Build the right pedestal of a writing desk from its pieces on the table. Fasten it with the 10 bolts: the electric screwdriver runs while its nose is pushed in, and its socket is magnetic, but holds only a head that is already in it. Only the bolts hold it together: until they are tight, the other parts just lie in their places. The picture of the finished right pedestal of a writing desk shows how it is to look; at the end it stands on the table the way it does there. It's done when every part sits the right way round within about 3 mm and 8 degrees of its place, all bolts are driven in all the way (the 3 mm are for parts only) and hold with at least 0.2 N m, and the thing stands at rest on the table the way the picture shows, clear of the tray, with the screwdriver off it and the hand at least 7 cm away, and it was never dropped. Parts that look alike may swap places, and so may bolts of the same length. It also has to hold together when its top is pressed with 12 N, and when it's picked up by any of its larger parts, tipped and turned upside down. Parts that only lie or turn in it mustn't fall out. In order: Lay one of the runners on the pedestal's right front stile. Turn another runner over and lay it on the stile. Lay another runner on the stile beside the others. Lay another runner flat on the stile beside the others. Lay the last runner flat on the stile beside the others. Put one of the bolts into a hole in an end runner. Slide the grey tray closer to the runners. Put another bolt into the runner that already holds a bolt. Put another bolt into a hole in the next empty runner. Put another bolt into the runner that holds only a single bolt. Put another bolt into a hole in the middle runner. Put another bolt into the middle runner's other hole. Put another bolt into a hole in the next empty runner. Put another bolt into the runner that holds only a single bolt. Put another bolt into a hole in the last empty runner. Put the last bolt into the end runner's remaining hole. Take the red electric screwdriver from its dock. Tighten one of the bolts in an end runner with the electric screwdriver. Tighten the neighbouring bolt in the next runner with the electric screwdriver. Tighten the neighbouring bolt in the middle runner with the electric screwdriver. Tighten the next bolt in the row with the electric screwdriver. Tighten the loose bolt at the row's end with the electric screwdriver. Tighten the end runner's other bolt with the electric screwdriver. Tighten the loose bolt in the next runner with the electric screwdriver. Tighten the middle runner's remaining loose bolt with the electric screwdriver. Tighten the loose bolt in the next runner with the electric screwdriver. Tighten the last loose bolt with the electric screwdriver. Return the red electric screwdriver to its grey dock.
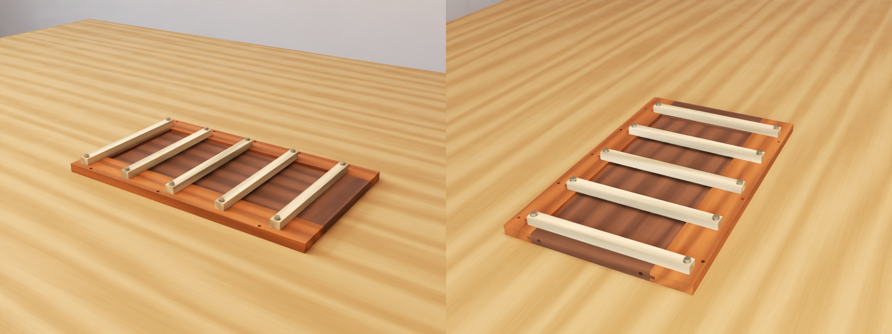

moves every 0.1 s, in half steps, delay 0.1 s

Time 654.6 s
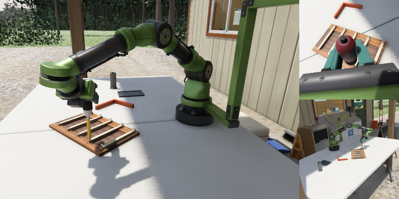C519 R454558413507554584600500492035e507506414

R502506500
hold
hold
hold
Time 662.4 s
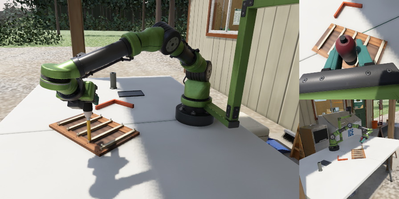C519 R454559413507554584600500492035e512509408

hold
hold
hold
hold
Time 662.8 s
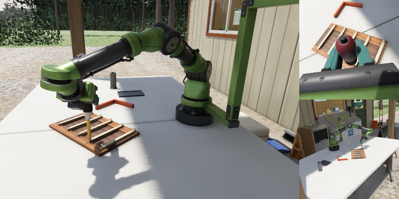C519 R454559413506554584600500492035e512509408

hold
hold
hold
hold
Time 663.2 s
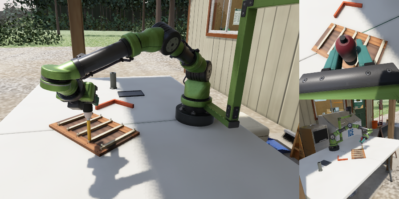C519 R454559413507554584600500492035e512509408

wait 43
R502506498
R506500499502500502500
R511496496503500507500
R518498491507500514500
